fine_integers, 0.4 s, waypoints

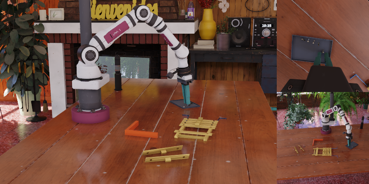R 409 264 27, 11 7 -99, 58 -81 1, 12. Camera 556 -1611 514, -20 95 -23, 98 20 -1
40926,26364,2707,-29493,-9500,-2019,1190

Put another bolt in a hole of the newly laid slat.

40915,26228,1590,-29547,-9171,-2015,1190
